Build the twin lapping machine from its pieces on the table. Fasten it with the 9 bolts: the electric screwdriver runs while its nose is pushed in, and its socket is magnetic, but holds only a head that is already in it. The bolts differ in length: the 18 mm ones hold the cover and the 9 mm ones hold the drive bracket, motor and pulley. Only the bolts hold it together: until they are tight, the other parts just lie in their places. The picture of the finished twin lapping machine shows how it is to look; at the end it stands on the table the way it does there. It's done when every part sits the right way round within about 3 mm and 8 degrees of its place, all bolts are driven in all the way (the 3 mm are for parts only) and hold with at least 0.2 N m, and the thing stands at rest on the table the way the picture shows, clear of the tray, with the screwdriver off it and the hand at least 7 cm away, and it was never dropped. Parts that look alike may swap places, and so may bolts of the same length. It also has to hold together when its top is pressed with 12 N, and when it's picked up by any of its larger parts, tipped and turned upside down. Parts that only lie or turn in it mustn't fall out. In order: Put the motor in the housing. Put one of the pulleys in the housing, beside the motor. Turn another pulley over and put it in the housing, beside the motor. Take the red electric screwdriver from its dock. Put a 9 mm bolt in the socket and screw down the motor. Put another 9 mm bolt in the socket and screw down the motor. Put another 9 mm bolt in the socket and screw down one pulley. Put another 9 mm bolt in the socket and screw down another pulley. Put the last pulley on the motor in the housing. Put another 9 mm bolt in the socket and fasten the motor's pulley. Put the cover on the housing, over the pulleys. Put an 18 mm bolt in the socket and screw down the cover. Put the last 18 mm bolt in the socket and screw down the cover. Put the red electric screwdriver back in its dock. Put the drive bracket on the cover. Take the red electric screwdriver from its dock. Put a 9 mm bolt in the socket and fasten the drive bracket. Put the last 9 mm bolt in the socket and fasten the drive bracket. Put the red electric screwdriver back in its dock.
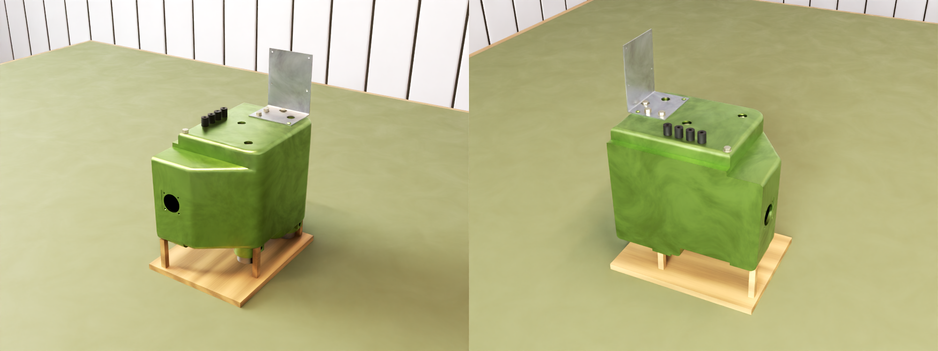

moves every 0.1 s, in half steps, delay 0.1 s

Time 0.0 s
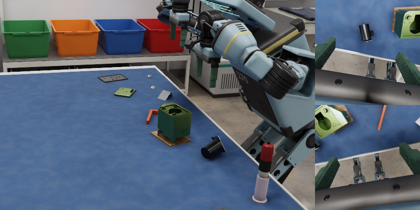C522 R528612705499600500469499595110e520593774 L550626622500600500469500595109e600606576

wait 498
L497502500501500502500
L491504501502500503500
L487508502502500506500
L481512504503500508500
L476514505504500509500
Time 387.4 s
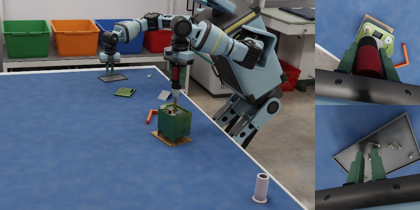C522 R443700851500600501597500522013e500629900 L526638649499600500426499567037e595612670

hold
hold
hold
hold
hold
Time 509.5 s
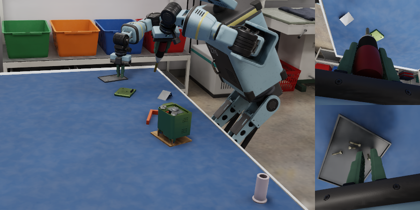C522 R458700849500600502596501472012e504630908 L511627722484587547405500469036e590601675

hold
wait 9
R500502500500500500496
R500504500
R500508500
R500510500
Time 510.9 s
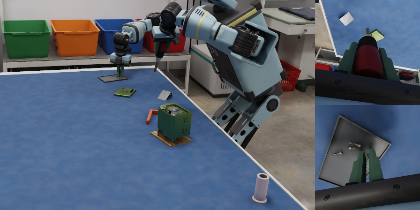C522 R458701849500600501596501472007e504631909 L511627722485587547405500469036e590601675

R500510500
R500510500
R501508502
R500500500
hold
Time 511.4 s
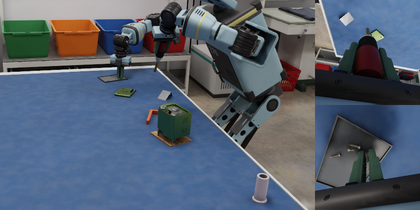C522 R458703849500600501596501472007e504632908 L511627722484587547405500469036e590601675

hold
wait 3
R501500502500500500497
hold
hold
hold
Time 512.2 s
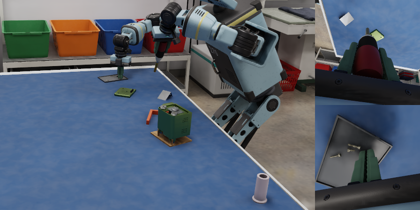C522 R458703849500600501596500472002e504632908 L511627722485587547405500469036e590601675

R500500500500500500497
hold
hold
R500500500500500500504
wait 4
R500496500
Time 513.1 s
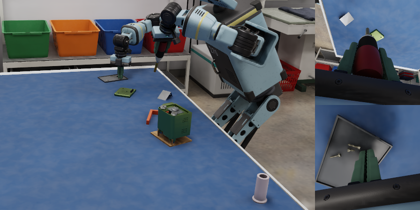C522 R458703849500600501596500472002e504632908 L511627722485587547405500469036e590601675

R500490500
R500482497
R504474492497498500500
R510466476493496497500
R517462458490494497500
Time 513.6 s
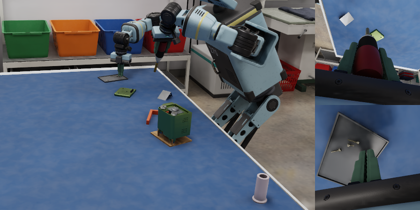C522 R459698848500600500596500473002e504630909 L511627722485587548405500469036e590601675

R526462437486490495500
R534464421481486494500
R539466410479486495500
R541470406478486496500
R541472406475484496500e489500471
